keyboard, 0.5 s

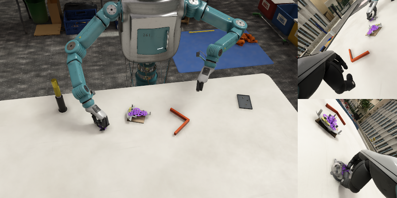R -217 1110 842, 0 98 -21, 84 -11 -53, 4, tips 17 33 106, 18 61 108, 7 44 74. L 323 980 1026, -1 100 0, 42 0 91, 9, tips 18 -29 107, 18 -64 108, 7 -43 74. Base. Camera 1876, 3 72 69, 100 -4 0

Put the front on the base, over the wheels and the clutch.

R> d1 f3 s1 e1 x1
